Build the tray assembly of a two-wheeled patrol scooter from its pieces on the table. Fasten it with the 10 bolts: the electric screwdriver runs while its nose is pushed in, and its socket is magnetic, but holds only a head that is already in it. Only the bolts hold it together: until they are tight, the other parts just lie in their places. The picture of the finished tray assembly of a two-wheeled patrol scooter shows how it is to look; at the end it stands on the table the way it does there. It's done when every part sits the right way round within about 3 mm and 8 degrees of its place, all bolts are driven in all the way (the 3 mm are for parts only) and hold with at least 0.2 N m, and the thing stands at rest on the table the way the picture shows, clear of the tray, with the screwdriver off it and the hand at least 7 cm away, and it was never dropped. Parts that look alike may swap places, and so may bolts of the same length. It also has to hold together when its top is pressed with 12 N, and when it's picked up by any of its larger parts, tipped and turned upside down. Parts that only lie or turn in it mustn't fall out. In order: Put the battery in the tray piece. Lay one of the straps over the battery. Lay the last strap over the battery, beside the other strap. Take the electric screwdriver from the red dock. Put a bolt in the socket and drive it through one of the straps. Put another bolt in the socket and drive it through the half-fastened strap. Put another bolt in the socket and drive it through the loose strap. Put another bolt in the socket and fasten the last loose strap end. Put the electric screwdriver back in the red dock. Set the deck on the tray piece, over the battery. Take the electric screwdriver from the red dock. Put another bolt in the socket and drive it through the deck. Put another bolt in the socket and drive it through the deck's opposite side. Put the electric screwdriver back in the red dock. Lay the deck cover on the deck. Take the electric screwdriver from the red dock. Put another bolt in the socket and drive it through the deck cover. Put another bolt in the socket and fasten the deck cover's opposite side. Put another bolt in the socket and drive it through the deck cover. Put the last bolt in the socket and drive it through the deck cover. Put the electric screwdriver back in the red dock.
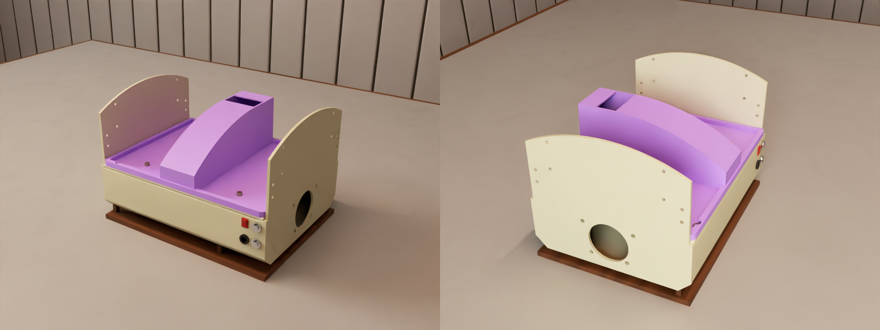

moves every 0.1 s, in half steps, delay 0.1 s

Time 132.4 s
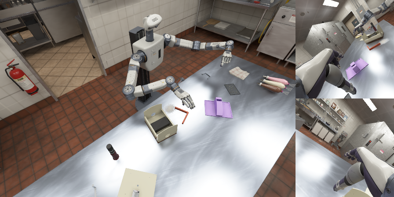C549 R560711416532582452546442432096t515491624i521601626m504602625r488603622l472602604e451697442 L659711528475582449535557574072t515512623i516394624m506456575r490461570l478461561e617705610

Lr500499497
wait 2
L499502502
L497508505504494500500
L494516513509488500500t500498501i500502501
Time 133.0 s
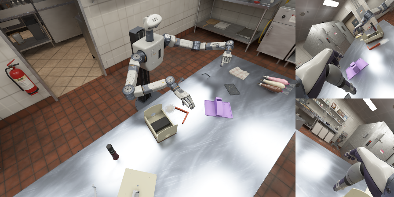C549 R560711416532582452546442432096t515491624i521601626m504602625r488603622l472602604e451697442 L659711528475582449535557574072t515512623i516394624m506456575r490460566l478461560e617705610

L484526524515480501500t500499500i500501500
L479538534520470500500t500498500i500501500
L474550545527460499500t500499500
L473556553533454500500i499500500
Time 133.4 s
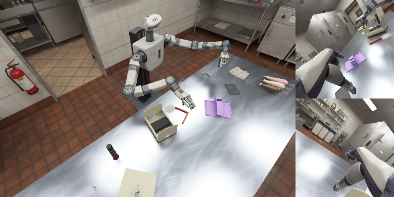C549 R560711415532582452546442432096t515491624i521601626m504602625r488603622l472602604e451697442 L656717533482587455523549584070t515511623i516396624m506456575r490460566l478461560e614710623

L468564554535450501500
L466568553535448501500t500499501i500501501
L467566551535450501500
L470564550533454500500t500499501i500502501
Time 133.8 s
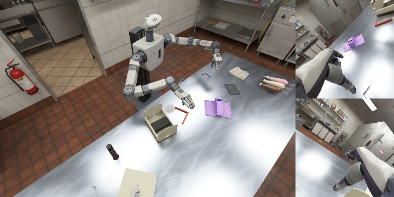C549 R560711416532582452546442432096t515491624i521601626m504602625r488603622l472602604e451697442 L650731545495597475489525596069t515510623i515396624m506456575r490460566l478461560e607707647

L473564543529460500500
L478566532522468499500
L488562521515478501500
L494558513511486501500
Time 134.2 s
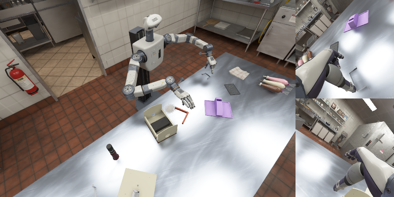C549 R560711416532582452546442432096t515491624i521601626m504602625r488603622l472602604e451697442 L645745555500600495461504592066t515509624i515398625m506456575r490460566l478461560e604703656

L499546506
L499536502502498501500
L500524500
L500516500
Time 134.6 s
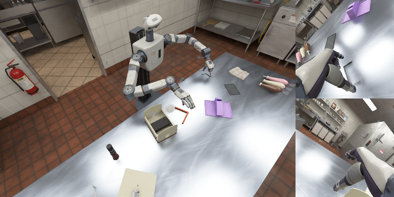C549 R560711416532582452546442432096t515491624i521601626m504602625r488603622l472602604e451697442 L644756558500600500455500589067t515509624i515398625m506456575r490460566l478461560e603705656

hold
hold
hold
hold
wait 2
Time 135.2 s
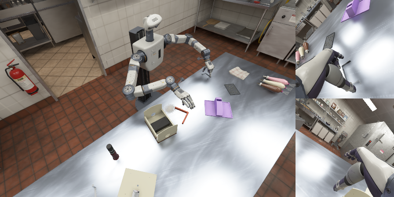C549 R560711416532582452546442432096t515491624i521601626m504602625r488603622l472602604e451697442 L644758558500600500455500589067t515509624i515398625m506456575r490460566l478461560e603706656

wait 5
L500504500
L498508499
L497516501
L496522503
L499526502
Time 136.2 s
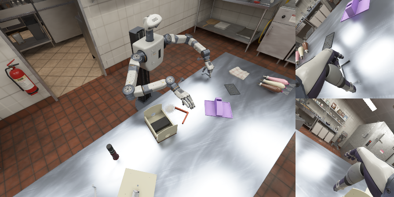C549 R560711416532582452546442432096t515491624i521601626m504602625r488603622l472602604e451697442 L644759557500600500455500589067t515509624i515398625m506456575r490460566l478461560e603706656

L500524500e500500500
L500516500
L502508501
hold
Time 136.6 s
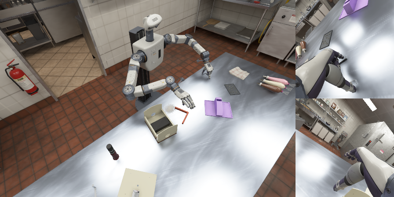C549 R560711416532582452546442432096t515491624i521601626m504602625r488603622l472602604e451697442 L644764558500600500455500589067t515509624i515398625m506456575r490460566l478461560e603707655

hold
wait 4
Lt500490500i500509500
Lt500487500i500512500
Lt500488500i500512500
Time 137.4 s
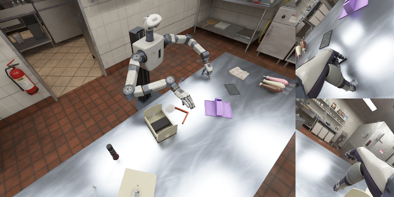C549 R560711416532582452546442432096t515491624i521601626m504602625r488603622l472602604e451697442 L644765558500600500455500589058t515503625i515404626m506456575r490460566l478461560e602707655

Lt500493500
Li500506501m500500499r500500499
Lt500489501i501511501m500500497r500500497l501500497
Lt500485501i501515501
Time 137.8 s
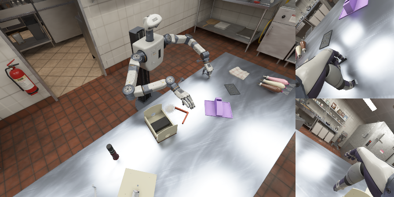C549 R560711416532582452546442432096t515491624i521601626m504602625r488603622l472602604e451697442 L644765558500600500455500589051t515498624i515408625m506456574r490460566l478461560e602707655

Lm500500497r500500497
Lt501484500i501517500m500500497r500500497l501499497
Lt501485500m500500497r500500497
Lm500500497r500500497
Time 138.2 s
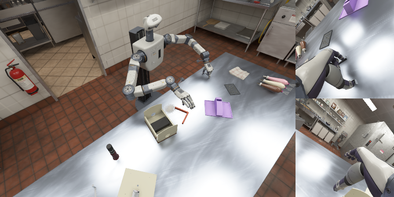C549 R560711416532582452546442432096t515491624i521601626m504602625r488603622l472602604e451697442 L644764558500600500455500589049t515497625i515409625m506456570r490460562l479460556e602707655

Li501516500m500500497r500500497l500500498
Lm500500497l500500498
Lm500500497r500499497l500500498
Lm500500497l500499498
